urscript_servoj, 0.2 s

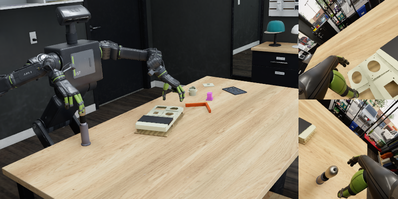R joints 50 79 -33 124 70 -80 41, 429 -342 202, -1 0 -100, 100 0 -1, 87, tips 15 -4 125, 23 98 125, 7 97 126, -10 40 66, -21 39 60. L joints 73 46 -74 102 43 -83 73, 562 231 105, 1 0 -100, -95 -32 -1, 86, tips 15 3 124, 24 -97 126, 6 -97 126, -10 -40 66, -21 -39 60. Torso joints 342. Base. Camera 1673 -1228 731, -63 71 -32, 76 65 -6
servoj([0.8715, 1.3815, -0.5835, 2.1702, 1.2191, -1.3959, 0.7070]) # right
rq_move(25) # right
set_thumb([0.015, -0.004, 0.125]) # right
set_index([0.023, 0.098, 0.125]) # right
set_middle([0.007, 0.097, 0.126]) # right
set_ring([-0.010, 0.040, 0.066]) # right
set_little([-0.021, 0.039, 0.060]) # right
servoj([1.2672, 0.8090, -1.2930, 1.7823, 0.7491, -1.4550, 1.2683]) # left
rq_move(27) # left
set_thumb([0.015, 0.003, 0.124]) # left
set_index([0.024, -0.097, 0.126]) # left
set_middle([0.006, -0.097, 0.126]) # left
set_ring([-0.010, -0.040, 0.066]) # left
set_little([-0.021, -0.039, 0.060]) # left
set_torso([0.342])
set_base([0.000, 0.000, 0.0000])

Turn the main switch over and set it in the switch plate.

servoj([0.8722, 1.3810, -0.5833, 2.1703, 1.2194, -1.3969, 0.7070]) # right
rq_move(26) # right
set_middle([0.007, 0.098, 0.126]) # right
servoj([1.2642, 0.8294, -1.2874, 1.7766, 0.7558, -1.4378, 1.2486]) # left
rq_move(30) # left
set_thumb([0.015, 0.002, 0.124]) # left
set_middle([0.006, -0.096, 0.126]) # left
set_base([0.000, 0.000, -0.0002])
